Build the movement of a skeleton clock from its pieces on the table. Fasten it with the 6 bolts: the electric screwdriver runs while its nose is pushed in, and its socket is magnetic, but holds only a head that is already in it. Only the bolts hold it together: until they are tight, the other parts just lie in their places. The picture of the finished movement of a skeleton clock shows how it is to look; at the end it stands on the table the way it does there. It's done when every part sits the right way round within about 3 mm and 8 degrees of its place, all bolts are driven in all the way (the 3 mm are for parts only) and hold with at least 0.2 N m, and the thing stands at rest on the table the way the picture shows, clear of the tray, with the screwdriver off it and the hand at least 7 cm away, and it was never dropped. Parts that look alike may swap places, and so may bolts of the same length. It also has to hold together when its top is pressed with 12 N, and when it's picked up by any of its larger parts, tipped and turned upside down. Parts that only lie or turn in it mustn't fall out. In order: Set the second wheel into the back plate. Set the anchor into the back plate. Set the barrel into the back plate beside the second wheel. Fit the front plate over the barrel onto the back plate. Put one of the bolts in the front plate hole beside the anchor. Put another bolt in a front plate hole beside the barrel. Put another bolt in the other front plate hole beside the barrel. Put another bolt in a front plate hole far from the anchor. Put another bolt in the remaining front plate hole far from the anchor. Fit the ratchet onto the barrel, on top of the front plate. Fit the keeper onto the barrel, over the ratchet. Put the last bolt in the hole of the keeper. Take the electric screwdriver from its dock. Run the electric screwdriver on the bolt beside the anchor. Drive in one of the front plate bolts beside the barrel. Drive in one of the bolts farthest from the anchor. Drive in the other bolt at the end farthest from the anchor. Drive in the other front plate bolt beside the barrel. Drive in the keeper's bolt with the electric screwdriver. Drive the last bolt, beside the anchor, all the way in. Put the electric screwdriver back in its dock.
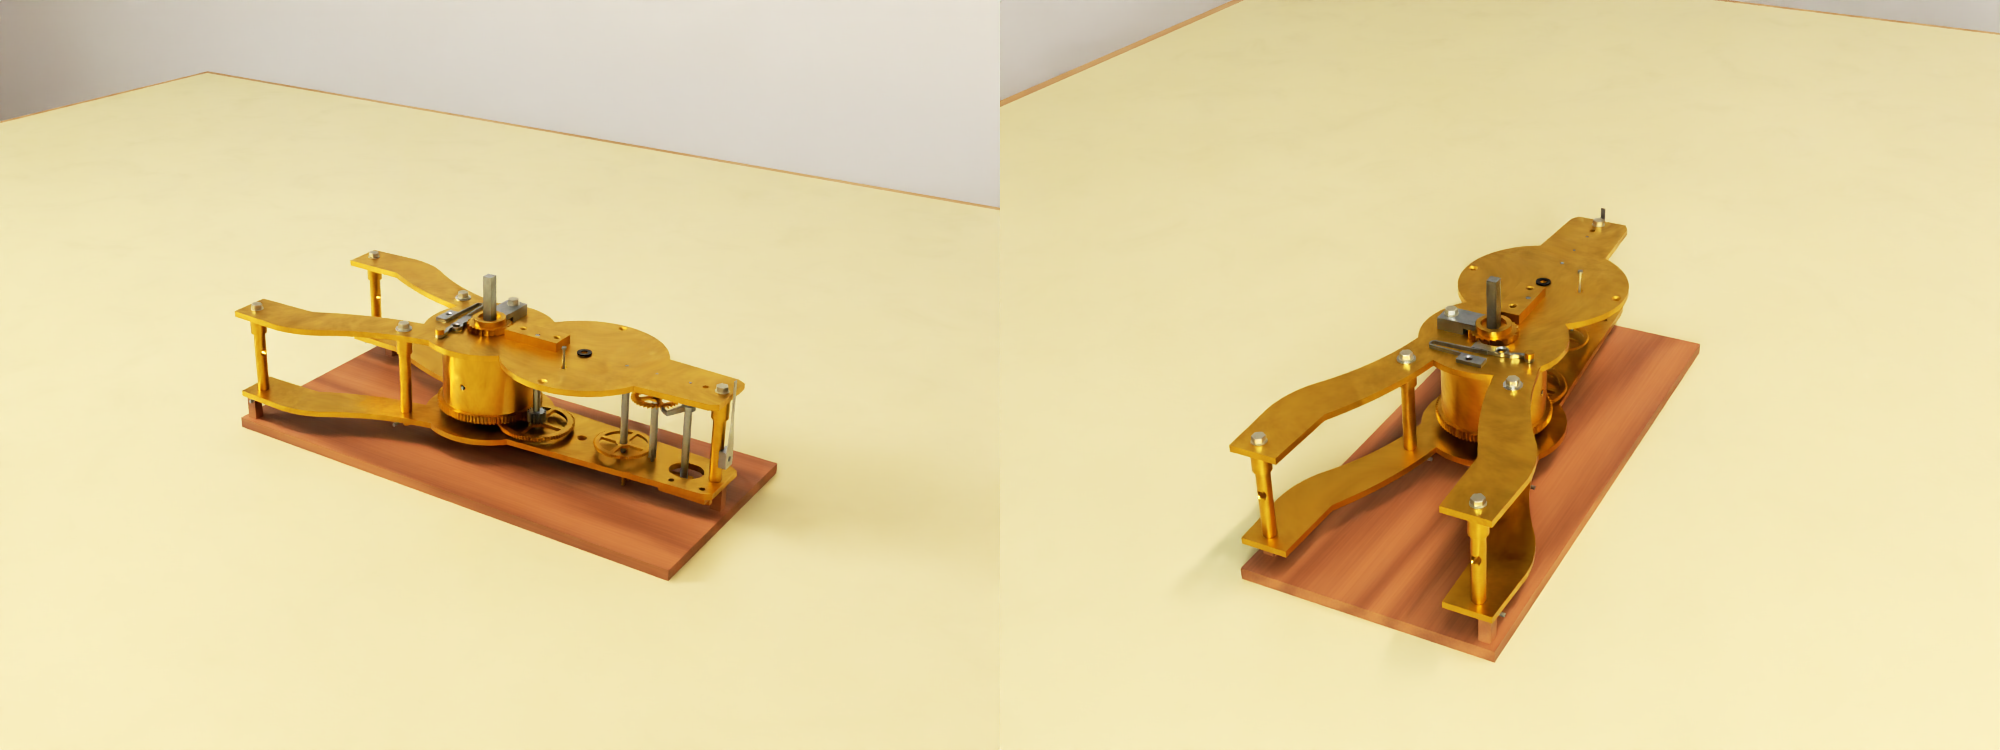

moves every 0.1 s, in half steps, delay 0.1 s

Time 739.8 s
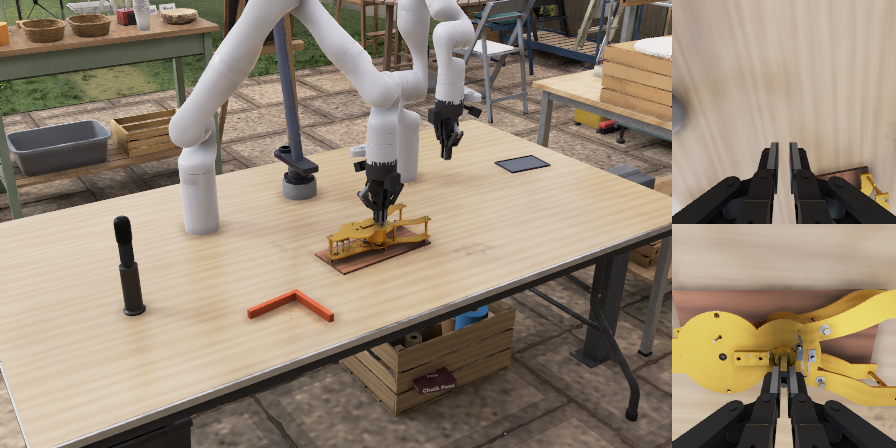C526 R522696664504600502581496558006e468562676 L572675726498600498537499407010e553541777

hold
hold
hold
hold
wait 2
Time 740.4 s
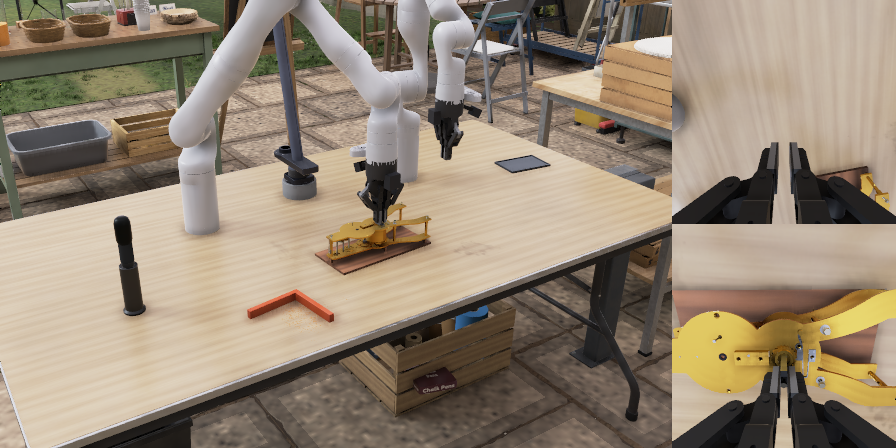C526 R522696664504600502581496558006e468562676 L572675726498600498537499407010e553541777

hold
hold
hold
hold
